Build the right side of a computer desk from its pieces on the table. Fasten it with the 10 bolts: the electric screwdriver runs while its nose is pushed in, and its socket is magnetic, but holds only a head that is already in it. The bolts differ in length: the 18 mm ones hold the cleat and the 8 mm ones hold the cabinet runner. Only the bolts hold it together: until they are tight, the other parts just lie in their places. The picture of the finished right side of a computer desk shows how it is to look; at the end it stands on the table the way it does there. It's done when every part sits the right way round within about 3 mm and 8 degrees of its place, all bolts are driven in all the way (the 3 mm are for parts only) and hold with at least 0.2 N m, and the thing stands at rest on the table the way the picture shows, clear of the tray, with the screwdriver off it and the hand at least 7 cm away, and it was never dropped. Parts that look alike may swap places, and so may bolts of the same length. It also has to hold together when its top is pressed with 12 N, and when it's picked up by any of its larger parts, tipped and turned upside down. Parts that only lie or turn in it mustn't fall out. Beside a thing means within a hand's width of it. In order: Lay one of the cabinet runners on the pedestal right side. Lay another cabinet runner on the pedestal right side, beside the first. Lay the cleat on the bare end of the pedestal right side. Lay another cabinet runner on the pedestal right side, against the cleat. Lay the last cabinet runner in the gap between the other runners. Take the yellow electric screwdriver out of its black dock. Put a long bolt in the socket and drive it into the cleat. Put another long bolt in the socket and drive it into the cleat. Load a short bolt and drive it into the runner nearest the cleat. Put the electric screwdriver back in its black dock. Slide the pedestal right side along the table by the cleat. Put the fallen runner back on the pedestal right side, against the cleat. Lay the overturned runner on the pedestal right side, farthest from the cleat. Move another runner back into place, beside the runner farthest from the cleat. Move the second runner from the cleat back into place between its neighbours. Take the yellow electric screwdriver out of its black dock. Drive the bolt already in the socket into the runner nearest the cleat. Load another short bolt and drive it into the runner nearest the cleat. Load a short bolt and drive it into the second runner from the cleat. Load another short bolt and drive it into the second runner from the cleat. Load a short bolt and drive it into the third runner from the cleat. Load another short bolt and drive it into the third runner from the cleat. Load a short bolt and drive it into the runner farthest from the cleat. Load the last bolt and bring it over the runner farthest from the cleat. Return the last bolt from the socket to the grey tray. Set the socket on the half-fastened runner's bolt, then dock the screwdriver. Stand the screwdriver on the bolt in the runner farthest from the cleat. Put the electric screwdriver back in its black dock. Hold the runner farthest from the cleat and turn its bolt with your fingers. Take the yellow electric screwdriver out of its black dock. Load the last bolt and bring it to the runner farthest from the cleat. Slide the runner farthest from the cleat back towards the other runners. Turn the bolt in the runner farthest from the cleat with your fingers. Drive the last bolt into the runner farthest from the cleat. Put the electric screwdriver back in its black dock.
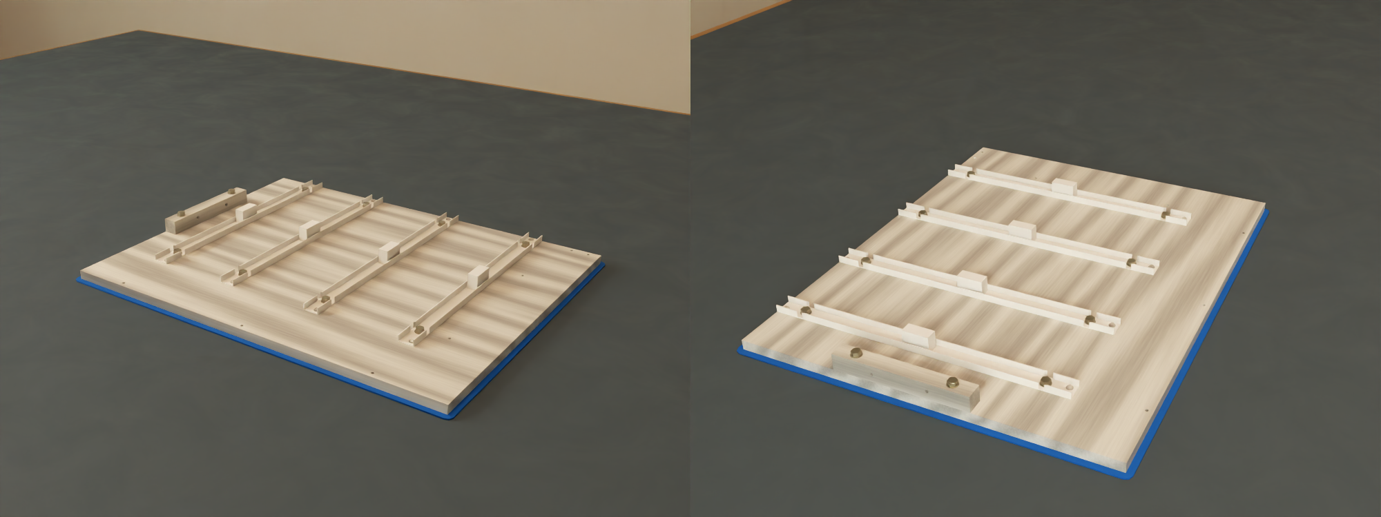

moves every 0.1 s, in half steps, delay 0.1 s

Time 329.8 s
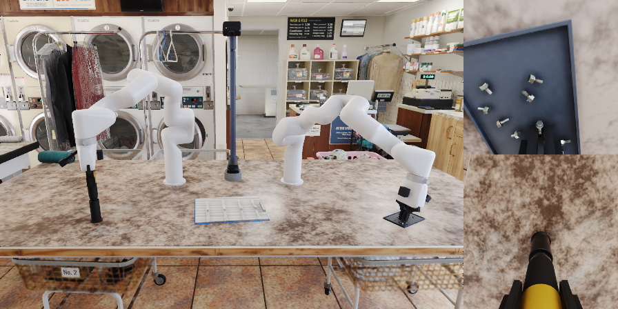C516 R356613551500600500464500593036e420522632 L679651547481598494532500405005e608551605

L500502500
hold
hold
hold
hold
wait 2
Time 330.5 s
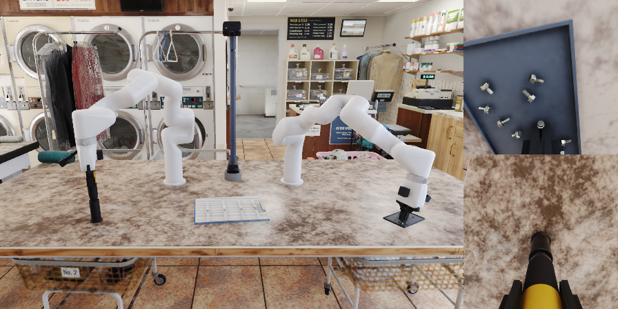C516 R356613551500600500464500593036e420522632 L679651547481598494532500405002e608550605

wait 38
R500498500
R500484500 L498486500e492496500
R500462500 L494466500498504500500
R498432500 L475458502494518500500
R499414498 L450468510491532504500
R500408498 L420482513486546505500
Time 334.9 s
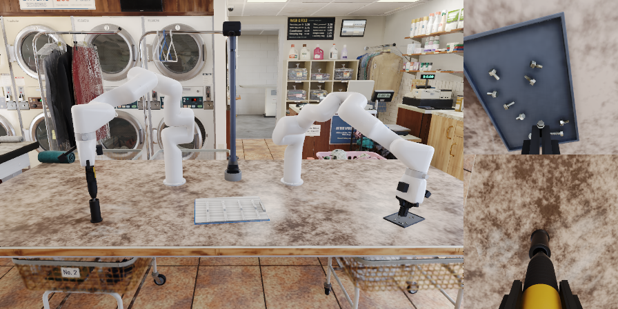C516 R356605551500600500465500594036e419521635 L676645547480598493527498404002e606546607

R505404497 L406478513481556503500
R531420500501492496500 L401478518479560503500
R566442500504484491500 L398482520478560505500
R591460500505478489500 L397482515478560505500
R603468501505476489500 L397482517476562504500
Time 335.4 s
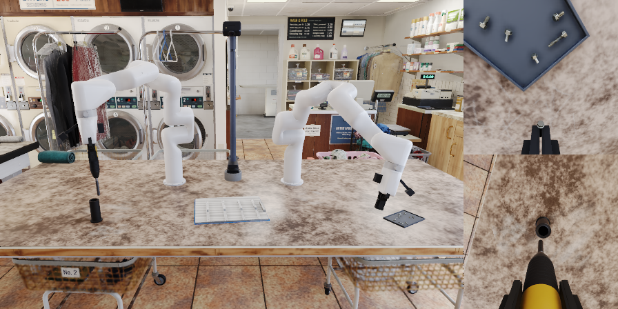C516 R363585551503600501459500591036e417518641 L652640552472595488477481405002e597531619

R605474502503476486500 L397482517473560501500
R607482502504474484500 L397486517471558501500
R604484504503476486500 L395488517471560501500
R609486503501476486500 L397488517471558501500
R607488502501476486500 L399488518469556500500
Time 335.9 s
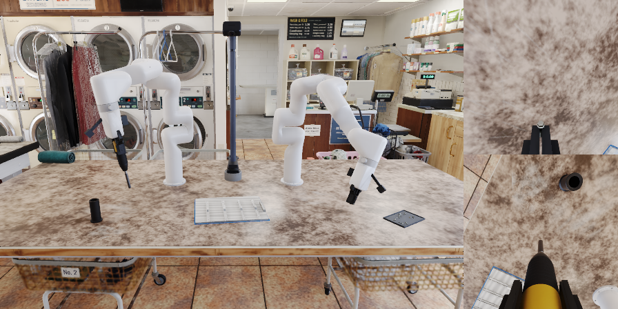C516 R391579552514599506440503580036e416516649 L623636556462591483431460440002e592521635

R604492506502476484500 L398490520467556500500
R598494504501478486500 L399490518466558497500
R586496501499480487500 L399492518466556497500
R566496500499484489500 L399492516464554497500
R551498501500488492500 L397494517462554497500
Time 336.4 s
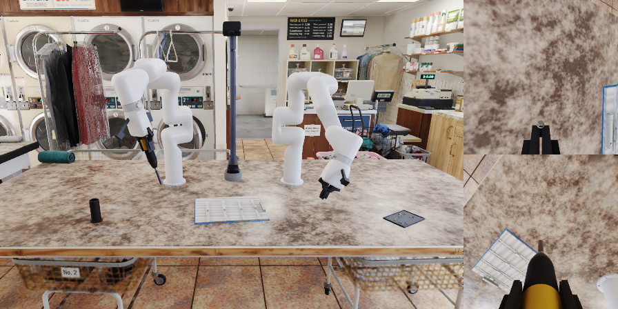C516 R418577553524596511425511565036e417516651 L595633561453585479413451499002e588516649

R543500501500492492500 L405496515464550497500
R547500502500490492500 L416498516468544496500
R564502502499486489500 L433498512474534498500
R582504502499482487500 L446498509478526497500
R598508504498478485500 L440498510474530498500
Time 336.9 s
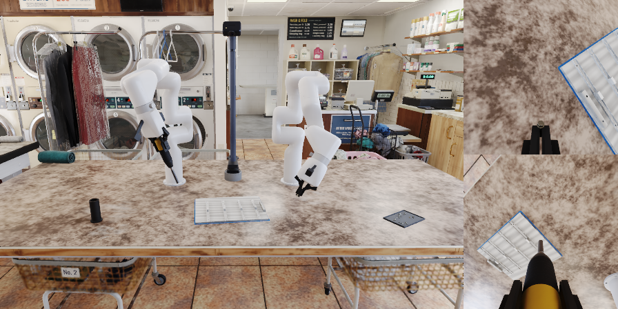C516 R432577553531594514420518556036e418516651 L571632565446580475422462549002e586515657

R602510505498478485500 L425498512468536496500
R598512504496480483500 L413502517465542493500
R602514503496478483500 L403504515459546492500
R600516503496478483500 L408504512462540495500
R602518503494478482500 L420504507470530497500
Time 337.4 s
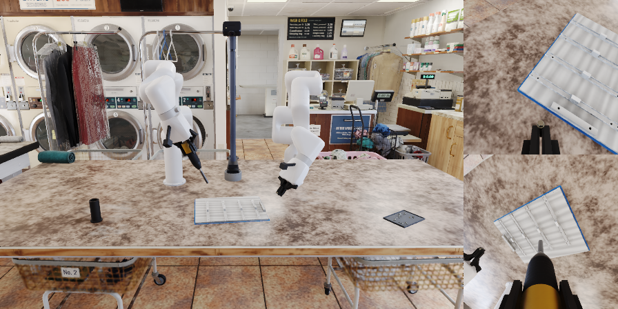C516 R460581554541589519413532538036e423517648 L550632569440575472445487582002e584515659

R600520503494480482500e533508486 L441502496482518498500
R601522501494482482500 L459500492
R602526503494480482500 L480500491
R597526502492482482500
R584528503494484484500
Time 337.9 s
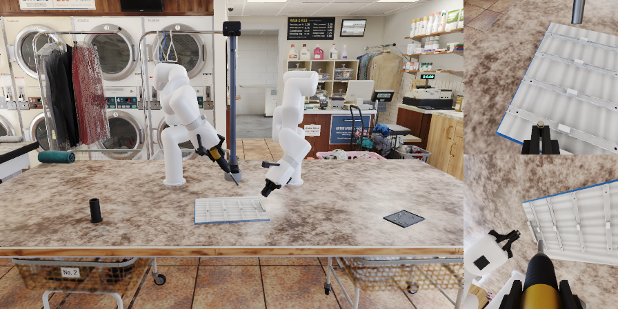C516 R488587555551583524414547519036e432519643 L535633568437572470457500591002e581515655

R571528504495488486500
R548526504496492491500
R530522505
R510512501
hold
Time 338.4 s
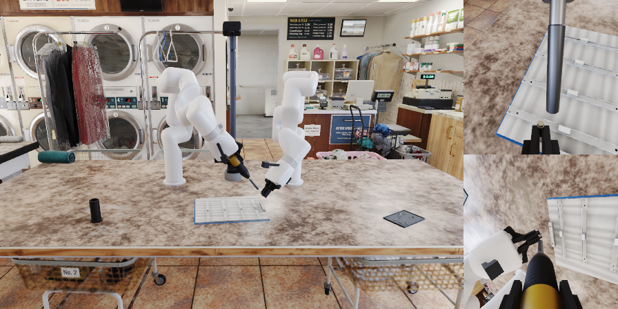C516 R505595556556579526417556508036e438522639 L535633568437572470457500590002e581515655

R498498500
hold
hold
hold
hold
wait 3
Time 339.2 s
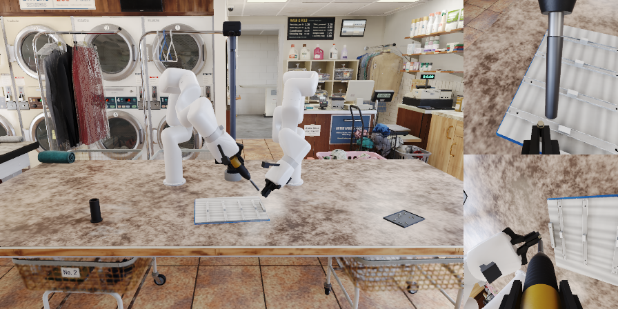C516 R505596557556579526417556508036e438522639 L535633568437572470457500590002e581515655

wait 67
R500498498
R501500494
R504504491
R504506491
R506506493
R505504497 L500498502
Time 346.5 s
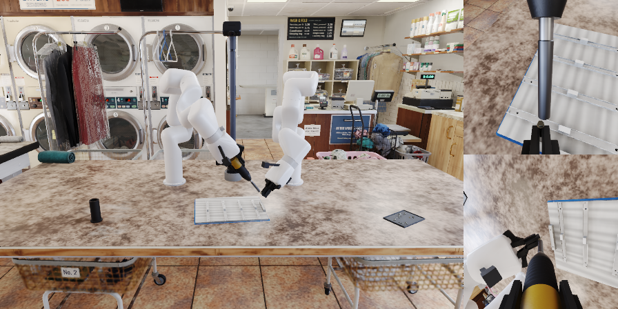C516 R506597555556579526417556508036e440523638 L535633568437572470457500590002e581515655

R504504501
R503502503
R504502501
R506500501 L499500498
R505498503 L499498498
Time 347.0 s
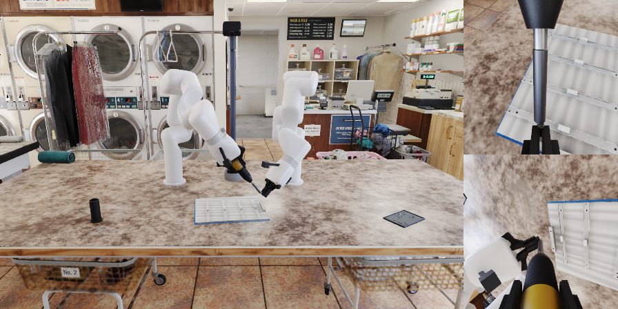C516 R507598555556579526417556508036e440523637 L535633568437572470457500590002e581515655

R505496503
R507498504502502499500
R505500503510514502500
R505502503517524506500
R503502503521530507500
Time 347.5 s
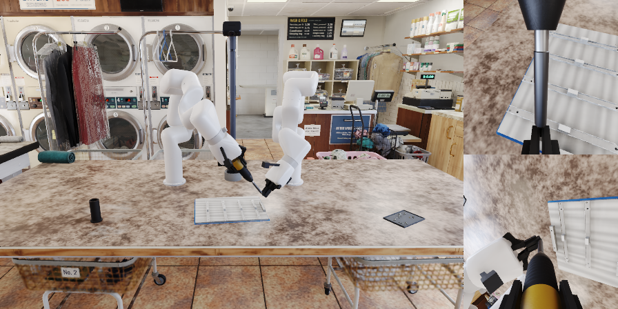C516 R508598555556579526417554513036e440523637 L536633568437572470457500590002e581515655

R501502502523530508500
R501502502523530508500
R504502501521528507500
R503502503521528507500
R503502503523530508500
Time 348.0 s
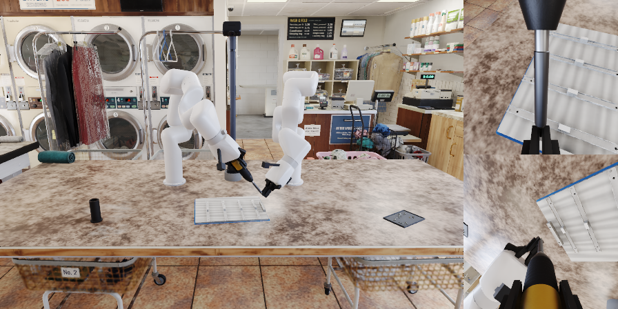C516 R508598555556579526421541545036e441523637 L536633568437572470457500590002e581515655

R503500503523530508500
R503500503521530507500e509502504
R503502503521530507500
R503502503523530508500
R504502501523530508500
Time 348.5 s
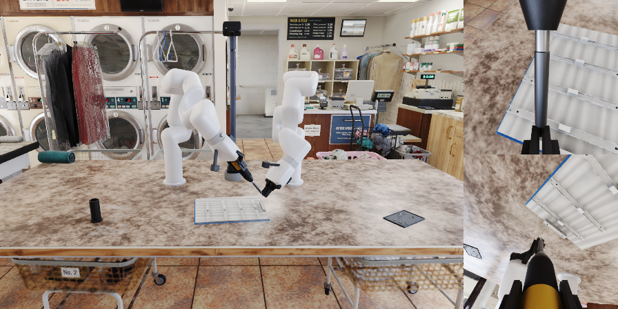C516 R508598555556579526435523572036e442523638 L536633568437572470457500590002e581515655

R503502503521530507500
R503502503521530507500
R501500502519528507500
R500500500513516505500
R500498500
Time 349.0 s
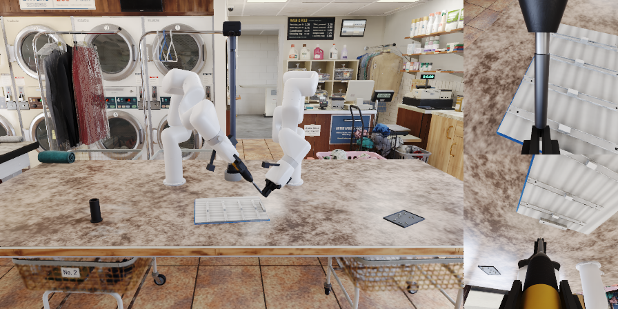C516 R508598555556579526456502590036e442523638 L536633568437572470457500590002e581515655

hold
hold
R500500500500500498500
hold
hold
